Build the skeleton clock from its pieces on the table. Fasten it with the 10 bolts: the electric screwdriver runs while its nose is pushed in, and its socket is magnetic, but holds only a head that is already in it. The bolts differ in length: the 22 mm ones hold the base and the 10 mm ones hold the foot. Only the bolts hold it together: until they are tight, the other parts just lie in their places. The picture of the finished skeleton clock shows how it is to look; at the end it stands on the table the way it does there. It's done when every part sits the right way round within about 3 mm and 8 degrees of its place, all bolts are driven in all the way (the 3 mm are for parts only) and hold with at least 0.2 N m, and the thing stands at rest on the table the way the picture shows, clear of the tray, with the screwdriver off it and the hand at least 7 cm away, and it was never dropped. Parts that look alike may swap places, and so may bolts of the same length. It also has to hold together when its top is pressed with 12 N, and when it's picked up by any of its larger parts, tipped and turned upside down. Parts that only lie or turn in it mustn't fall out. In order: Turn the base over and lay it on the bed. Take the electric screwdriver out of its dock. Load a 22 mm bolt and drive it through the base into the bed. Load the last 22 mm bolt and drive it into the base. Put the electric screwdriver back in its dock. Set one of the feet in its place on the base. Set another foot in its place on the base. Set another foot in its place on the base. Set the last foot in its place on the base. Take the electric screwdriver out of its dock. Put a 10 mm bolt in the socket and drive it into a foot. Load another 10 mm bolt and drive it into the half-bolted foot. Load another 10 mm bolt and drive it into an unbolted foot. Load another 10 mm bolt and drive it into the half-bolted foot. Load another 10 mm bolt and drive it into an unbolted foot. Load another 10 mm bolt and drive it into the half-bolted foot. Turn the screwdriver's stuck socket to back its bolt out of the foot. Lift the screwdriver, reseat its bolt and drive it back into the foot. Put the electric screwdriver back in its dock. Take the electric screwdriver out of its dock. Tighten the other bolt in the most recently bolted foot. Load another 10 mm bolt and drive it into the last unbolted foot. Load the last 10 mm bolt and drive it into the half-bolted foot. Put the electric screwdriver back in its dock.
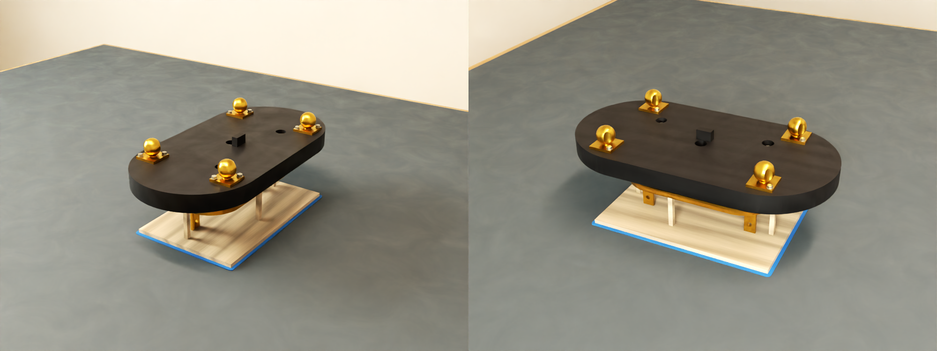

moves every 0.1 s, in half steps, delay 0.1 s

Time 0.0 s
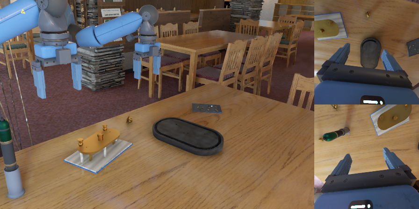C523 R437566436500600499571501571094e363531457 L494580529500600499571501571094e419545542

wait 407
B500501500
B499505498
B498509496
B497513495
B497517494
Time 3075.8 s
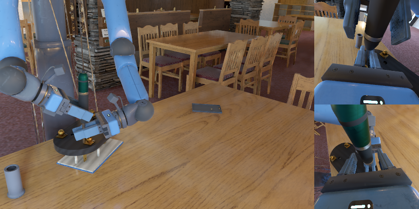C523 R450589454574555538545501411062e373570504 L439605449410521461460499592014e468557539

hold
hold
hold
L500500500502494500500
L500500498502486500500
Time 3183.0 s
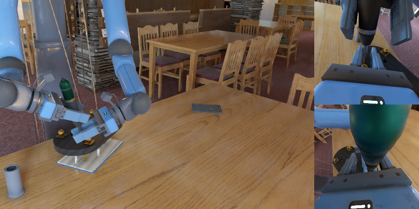C523 R448589452579543543545506411062e373570501 L439607449414536465460494592026e466558541

hold
hold
hold
hold
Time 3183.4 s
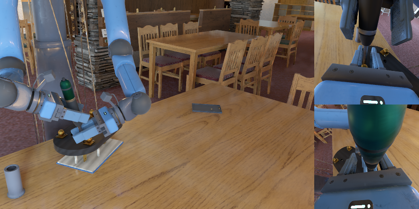C523 R448589452579543543545506411062e373570501 L439607449414536465460494592025e466558541

hold
hold
hold
hold
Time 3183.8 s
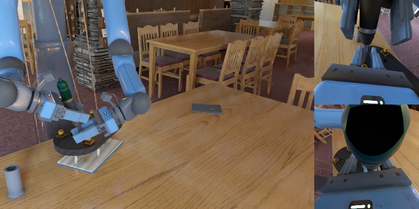C523 R448589452579543543545506411062e373570501 L439607449414536465460494592025e466558541

hold
hold
hold
hold
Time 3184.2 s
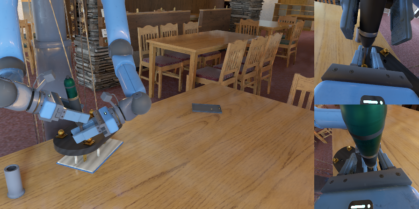C523 R448589452579543543545506411062e373570501 L439607449414536465460494591026e466558541

hold
hold
hold
hold
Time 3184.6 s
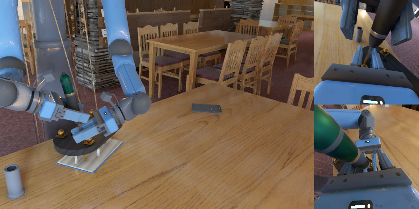C523 R448589452579543543545506411062e373570501 L439607449414536465460494592025e466558541

hold
hold
hold
hold
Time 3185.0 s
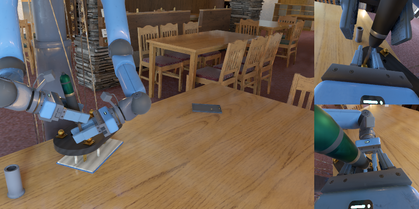C523 R448589452579543543545506411062e373570501 L439607449414536465460494592025e466558541

hold
hold
hold
hold
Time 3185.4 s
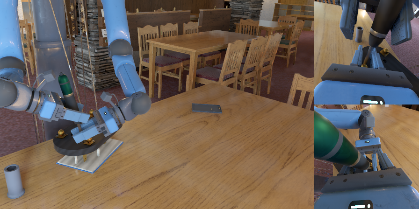C523 R448589452579543543545506411062e373570501 L439607449414536465460494592025e466558541

hold
hold
hold
hold
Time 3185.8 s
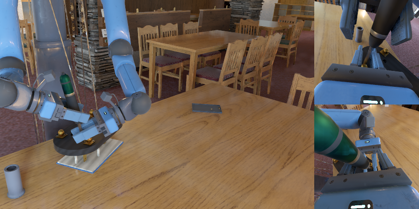C523 R448589452579543543545506411062e373570501 L439607449414536465460494592025e466558541

hold
hold
hold
hold
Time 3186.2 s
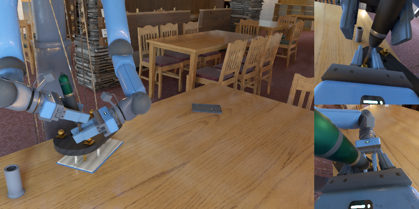C523 R448589452579543543545506411062e373570501 L439607449414536465460494592025e466558541

hold
hold
hold
hold
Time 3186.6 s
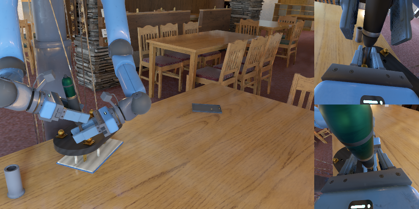C523 R448589452579543543545506411062e373570501 L439607449414536465460494592025e466558541

hold
hold
hold
hold
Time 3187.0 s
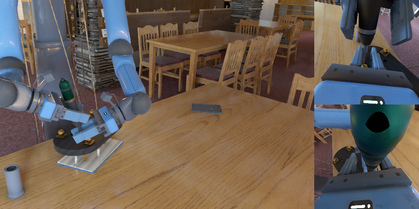C523 R448589452579543543545506411062e373570501 L439607449414536465460494592026e466558541

hold
hold
hold
hold
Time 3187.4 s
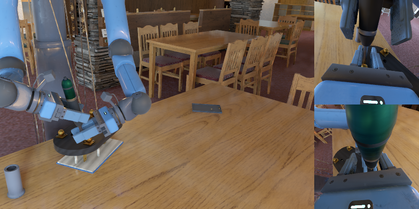C523 R448589452579543543545506411062e373570501 L439607449414536465460494592026e466558541

hold
hold
hold
hold
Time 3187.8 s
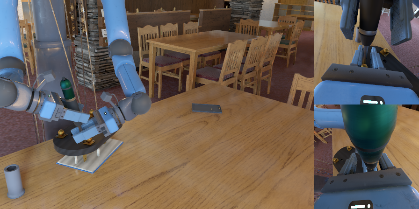C523 R448589452579543543545506411062e373570501 L439607449414536465460494592026e466558541

hold
hold
hold
hold
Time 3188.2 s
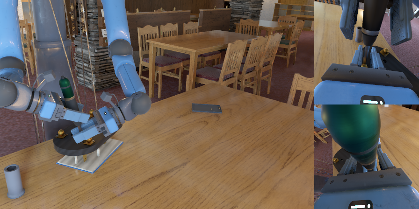C523 R448589452579543543545506411062e373570501 L439607449414536465460494592025e466558541

hold
hold
hold
hold
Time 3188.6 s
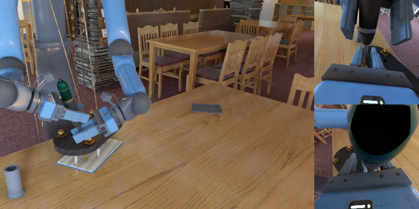C523 R448589452579543543545506411062e373570501 L439607449414536465460494592025e466558541

hold
hold
hold
hold
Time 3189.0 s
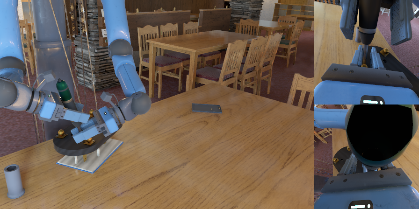C523 R448589452579543543545506411062e373570501 L439607449414536465460494592025e466558541

hold
hold
hold
hold
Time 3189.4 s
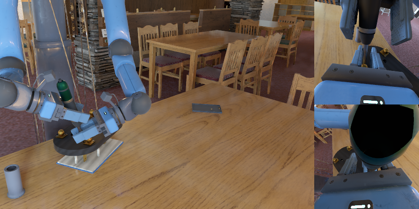C523 R448589452579543543545506411062e373570501 L439607449414536465460494592025e466558541

hold
hold
hold
hold
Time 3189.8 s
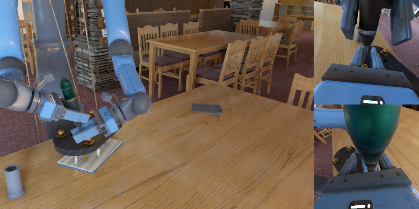C523 R448589452579543543545506411062e373570501 L439607449414536465460494592025e466558541

hold
hold
hold
hold
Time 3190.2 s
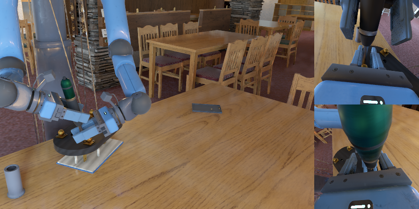C523 R448589452579543543545506411062e373570501 L439607449414536465460494592026e466558541

hold
hold
hold
hold
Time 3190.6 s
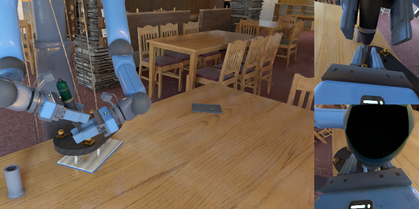C523 R448589452579543543545506411062e373570501 L439607449414536465460494592026e466558541

hold
hold
hold
hold
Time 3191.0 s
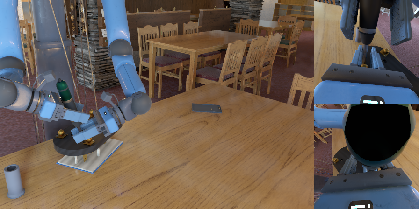C523 R448589452579543543545506411062e373570501 L439607449414536465460494592025e466558541

hold
hold
hold
hold
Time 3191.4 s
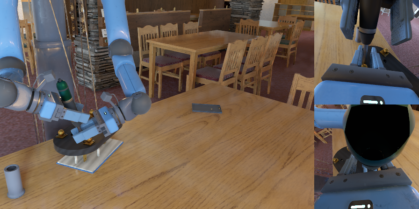C523 R448589452579543543545506411062e373570501 L439607449414536465460494592025e466558541

hold
hold
hold
hold
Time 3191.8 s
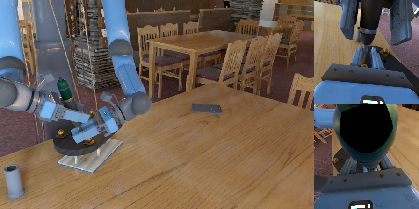C523 R448589452579543543545506411062e373570501 L439607449414536465460494592026e466558541

hold
hold
hold
hold
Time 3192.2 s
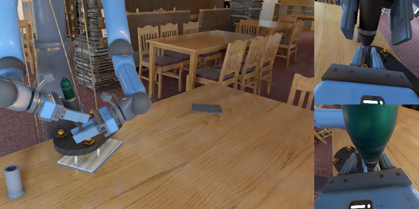C523 R448589452579543543545506411062e373570501 L439607449414536465460494592025e466558541

hold
hold
hold
hold
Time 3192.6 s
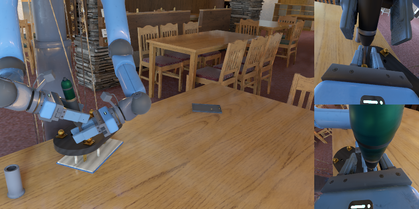C523 R448589452579543543545506411062e373570501 L439607449414536465460494592025e466558541

hold
hold
hold
hold
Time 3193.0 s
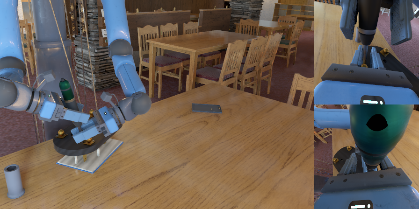C523 R448589452579543543545506411062e373570501 L439607449414536465460494592026e466558541

hold
hold
hold
hold
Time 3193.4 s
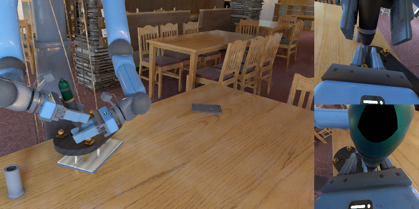C523 R448589452579543543545506411062e373570501 L439607449414536465460494592025e466558541

hold
hold
hold
hold
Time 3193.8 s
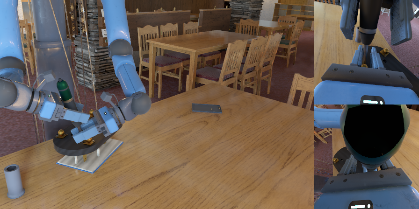C523 R448589452579543543545506411062e373570501 L439607449414536465460494592025e466558541

hold
hold
hold
hold
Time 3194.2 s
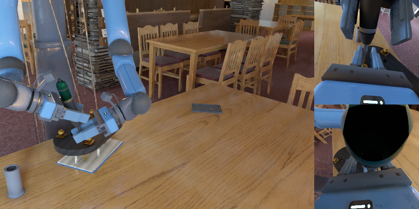C523 R448589452579543543545506411062e373570501 L439607449414536465460494592025e466558541

hold
hold
hold
hold
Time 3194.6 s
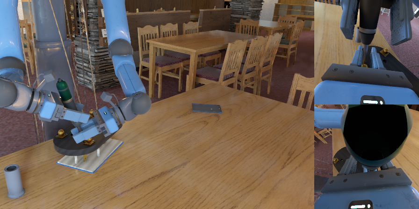C523 R448589452579543543545506411062e373570501 L439607449414536465460494592026e466558541

hold
hold
hold
hold
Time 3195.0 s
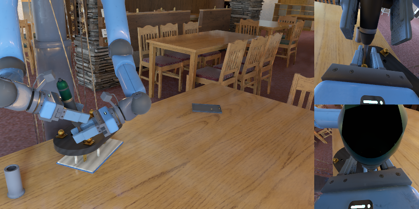C523 R448589452579543543545506411062e373570501 L439607449414536465460494592026e466558541

hold
hold
hold
hold
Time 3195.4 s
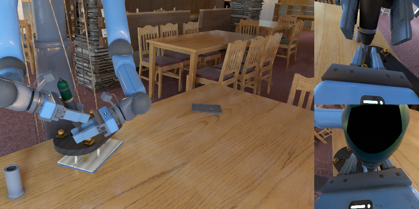C523 R448589452579543543545506411062e373570501 L439607449414536465460494592026e466558541

hold
hold
hold
hold
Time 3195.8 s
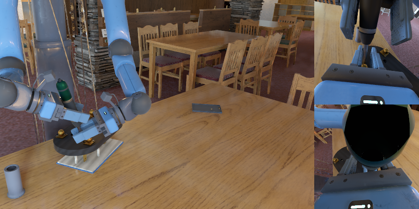C523 R448589452579543543545506411062e373570501 L439607449414536465460494592025e466558541

hold
hold
hold
hold
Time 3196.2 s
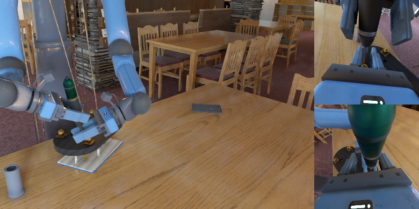C523 R448589452579543543545506411062e373570501 L439607449414536465460494591026e466558541

hold
hold
hold
hold
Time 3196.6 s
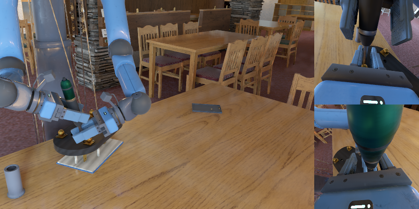C523 R448589452579543543545506411062e373570501 L439607449414536465460494592025e466558541

hold
R498500498500500498500
R495500497503500495500
R493498495507500493503
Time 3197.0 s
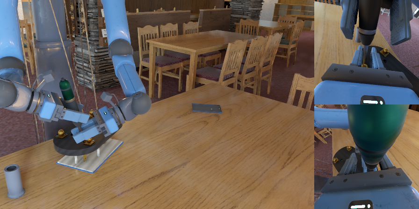C523 R448589452580542543545506411062e373570501 L439607449414536465460494592026e466558541

R493500495507500491500
R493500495507500491497
R493500495507500493500
R493500495507500493493
